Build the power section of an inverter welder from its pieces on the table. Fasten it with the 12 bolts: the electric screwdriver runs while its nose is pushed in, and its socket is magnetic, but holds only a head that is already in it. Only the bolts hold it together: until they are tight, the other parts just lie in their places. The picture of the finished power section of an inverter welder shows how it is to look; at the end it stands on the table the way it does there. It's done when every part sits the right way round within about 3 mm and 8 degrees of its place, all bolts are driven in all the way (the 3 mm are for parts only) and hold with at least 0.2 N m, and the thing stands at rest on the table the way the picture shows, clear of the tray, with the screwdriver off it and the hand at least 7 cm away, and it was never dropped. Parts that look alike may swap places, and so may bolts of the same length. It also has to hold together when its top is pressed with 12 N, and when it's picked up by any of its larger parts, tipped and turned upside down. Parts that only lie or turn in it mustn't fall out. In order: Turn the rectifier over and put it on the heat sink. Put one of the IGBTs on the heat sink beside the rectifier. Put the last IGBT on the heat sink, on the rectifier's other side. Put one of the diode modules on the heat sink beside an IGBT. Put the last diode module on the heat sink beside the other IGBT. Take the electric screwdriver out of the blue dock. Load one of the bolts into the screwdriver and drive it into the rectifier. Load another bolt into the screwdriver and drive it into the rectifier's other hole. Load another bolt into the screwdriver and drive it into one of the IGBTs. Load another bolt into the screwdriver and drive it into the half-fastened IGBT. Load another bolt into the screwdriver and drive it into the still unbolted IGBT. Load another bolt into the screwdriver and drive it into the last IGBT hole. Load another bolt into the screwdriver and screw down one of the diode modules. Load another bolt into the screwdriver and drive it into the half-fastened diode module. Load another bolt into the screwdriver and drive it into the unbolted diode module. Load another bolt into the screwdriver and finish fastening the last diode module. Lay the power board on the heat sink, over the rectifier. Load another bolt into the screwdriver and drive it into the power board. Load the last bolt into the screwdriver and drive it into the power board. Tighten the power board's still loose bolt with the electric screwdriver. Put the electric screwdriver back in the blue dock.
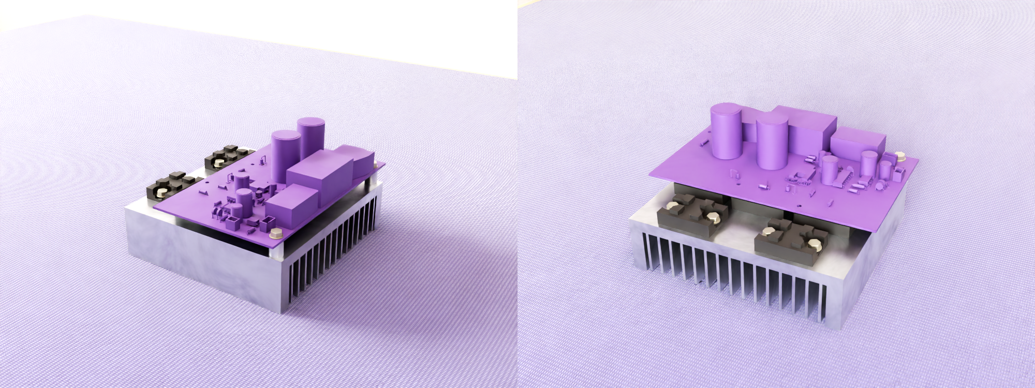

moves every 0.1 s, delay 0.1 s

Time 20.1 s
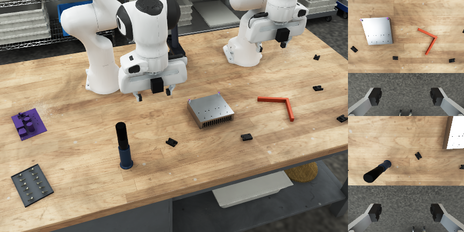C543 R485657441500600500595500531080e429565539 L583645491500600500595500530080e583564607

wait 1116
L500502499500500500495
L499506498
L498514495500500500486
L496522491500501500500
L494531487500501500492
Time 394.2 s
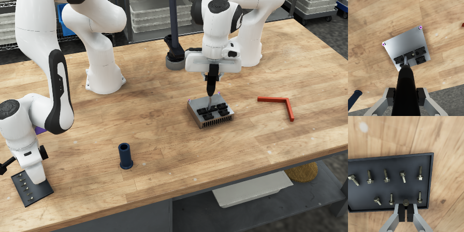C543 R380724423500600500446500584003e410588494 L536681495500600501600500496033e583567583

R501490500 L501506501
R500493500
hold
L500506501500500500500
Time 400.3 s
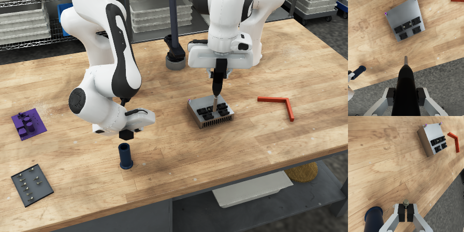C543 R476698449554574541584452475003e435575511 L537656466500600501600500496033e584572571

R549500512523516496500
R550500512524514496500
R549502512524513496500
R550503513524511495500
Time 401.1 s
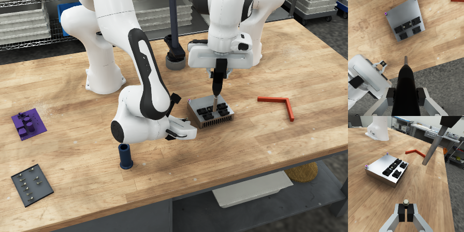C543 R517700459576533556563483425003e446589497 L537656466500600501600500496033e584572571

R542505512520504494500
R537504511516504495500
R530503510511503496500
R521504508507502496500
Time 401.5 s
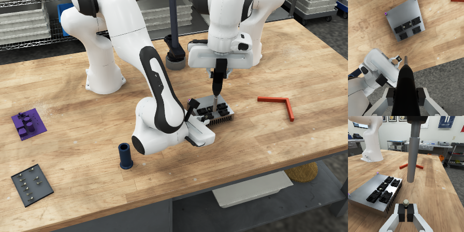C543 R533701464580514559559499419003e451597492 L537656466500600501600500496033e584572571

R513503505
R507502504501501499500
hold
hold
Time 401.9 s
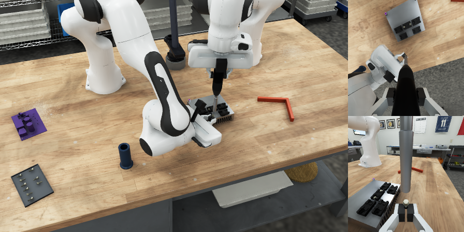C543 R537702466581510558558500419003e452599491 L537656466500600501600500496033e584572571

hold
hold
R500500500
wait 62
L500501500
L499503499
L499506499
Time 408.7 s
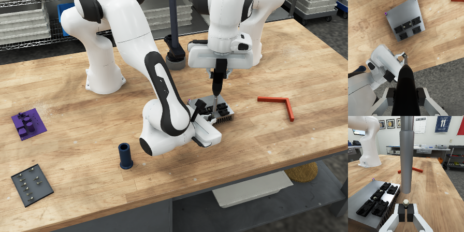C543 R537702466581510558558500419003e452599491 L536657466500600501600500496033e584572570

L498508499
L499508499
L500506500
L501504500
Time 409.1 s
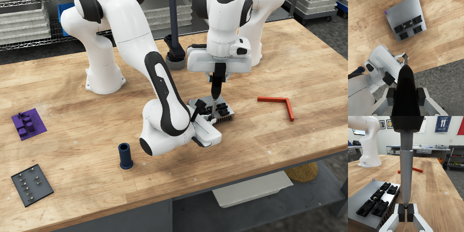C543 R537702466581510558558500419003e452599491 L536660465500600501600500496033e584573569

L500504500
L500505500
L500506500
L501507500
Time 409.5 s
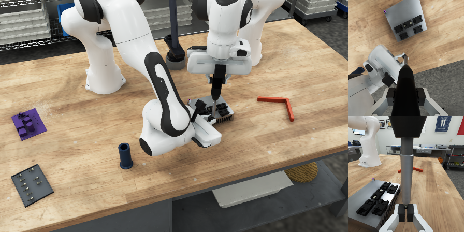C543 R536703466581510558558500419003e452599491 L536662465500600501600500496033e584573568

L501508500
L501507500
L500506500
hold
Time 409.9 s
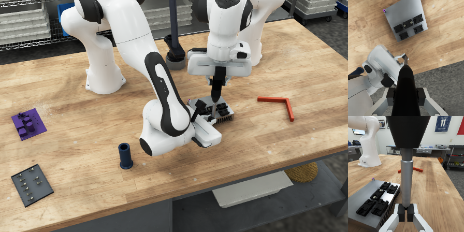C543 R536703466581510558558500419004e452599491 L536663465500600501600500496033e584573568

hold
hold
L500502501
L500500501
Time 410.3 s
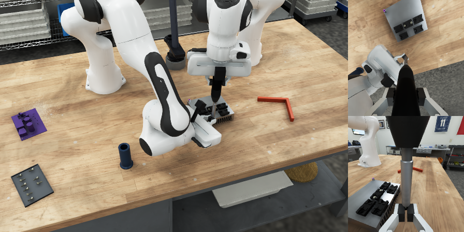C543 R537703466581510558558500419004e452599491 L536663465500600501600500496033e584574568

L500499500
L500500500
hold
hold
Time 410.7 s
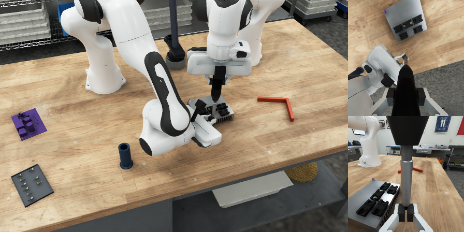C543 R537702466581510558558500419003e452599491 L536662465500600501600500496033e584573568

hold
hold
hold
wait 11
R500499500500500500497
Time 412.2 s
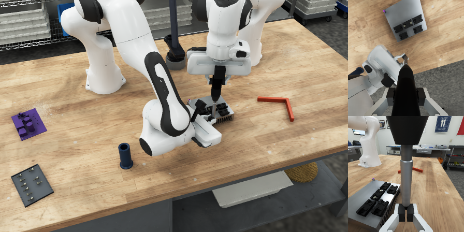C543 R537702466581510558558500419003e452599491 L536662465500600501600500496033e584573568

hold
hold
R501499500500500500507
hold
hold
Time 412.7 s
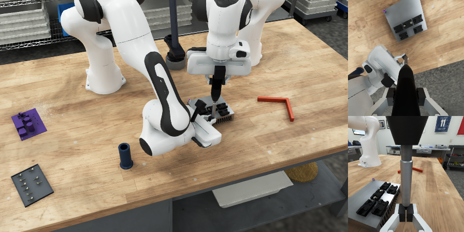C543 R537702466581510558558500419002e452599491 L536662465500600501600500496033e584573568

R500499500
R500499500500500500514
hold
hold
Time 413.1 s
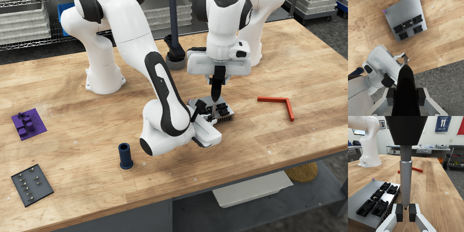C543 R537702466581510558558500419016e452599491 L536663465500600501600500496033e584573568

R498501499 L500497500
R497500498 L501496500
R493500496 L501494500
R489499494 L500493500
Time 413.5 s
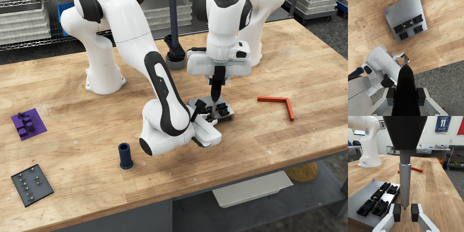C543 R536702465581510558558500419016e452599491 L536662465500600501600500496033e584573568

R482498491499500502500 L499493503
R477497490498499503503e495492504 L498494509
R472495490496499505500 L497497517
R468495491495499506497 L497502525
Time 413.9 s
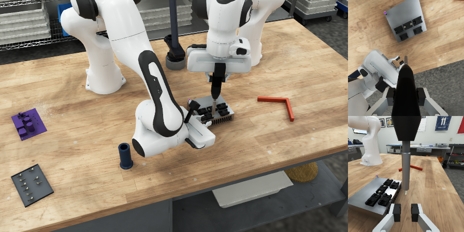C543 R529701462581513558558500419016e450597491 L536660467500600501600500496033e584572570

R463493490494499507497 L497507533
R459494490493499509500 L497510538
R455493489492499510497 L496512538
R452493489492498511500 L495515535
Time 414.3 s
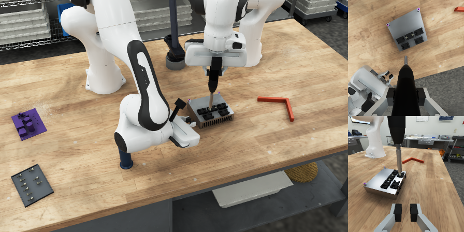C543 R512698458578528557559499419016e443588497 L534664482500600500600500496033e583568582

R450494488492498511497 L495516529
R450494488492498511497 L496515523
R447496488491498512500 L498514514500500500500
R445498487491497512500 L499514507
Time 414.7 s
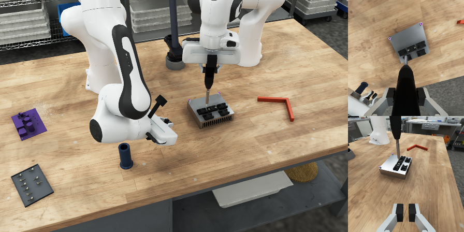C543 R491696453571546554561499421008e437581503 L532670493500600501600500496033e583566587

R445500487491497512500 L500512502
R446502488491498512500 L500509500
R446501487491498512500 L500505499
R446502487492498513500 L500502500
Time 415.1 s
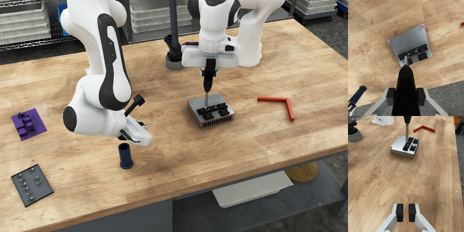C543 R469696448560563549563499423008e432577507 L532675494500600501600500496033e583567585

R446502486492497513500 L500500500
R447505487491497513500
R447506486491497512500
R447507487492498512500
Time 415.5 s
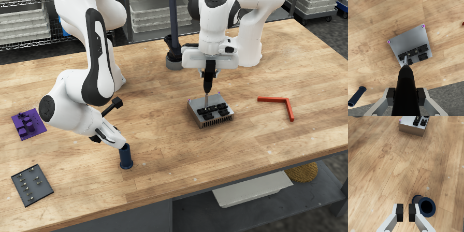C543 R449697442548576543565501424008e429576509 L532676494500600500600500496033e583567584

R446508487492498512500
R447509488492498512500
R449511488492497512500
R450513487492497513500
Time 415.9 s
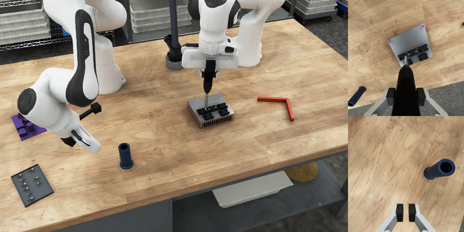C543 R424700437532589533568503426008e426576508 L532676494500600500600500496033e583567585

R450514487492498513500
R449513487492498512500e501507489
R448514488493498512500
R449515487493497513500
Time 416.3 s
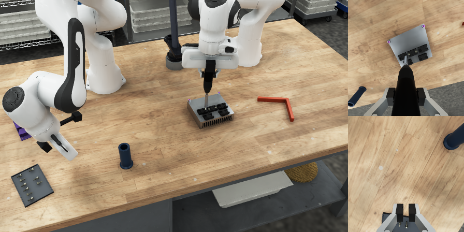C543 R406705432518595525569506428008e425578505 L532676494500600500600500496033e583567585

R449516488493497513500
R451517488492497512500
R456519490493498510500
R465521492495498509500
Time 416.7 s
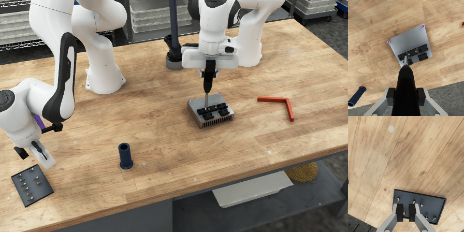C543 R385711427501599516570511430008e424583498 L532676494500600500600500496033e583567585

R475520494496499507500
R484517496497499505500
R492513498
R498509499
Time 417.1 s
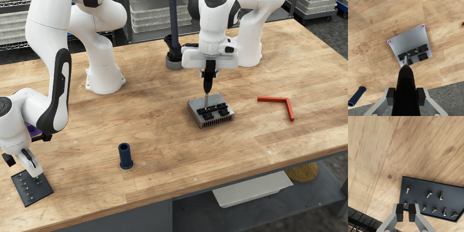C543 R373719424491599511570514430008e423590491 L532676494500600500600500496033e583567585

hold
R500501499
hold
R500501500
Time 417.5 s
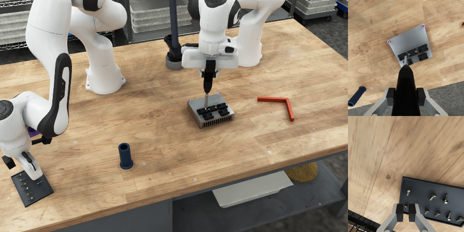C543 R373721424491599510570514430008e423590490 L532676494500600500600500496033e583567585

hold
hold
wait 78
R500502500499503500500 L500500500
R500505500499507500500 L501501500
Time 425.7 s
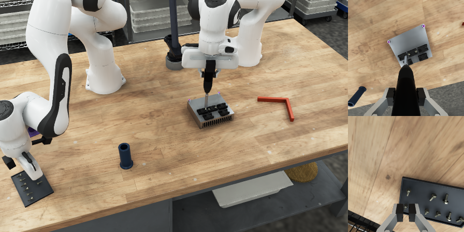C543 R373721424491599510570514430008e423591490 L532676494500600500600500496033e583567585

R500509501500511500500 L501502500
R500511501500512500500 L500502500
R500510500500510500500 L500502500
R500508500500506500500 L500502500
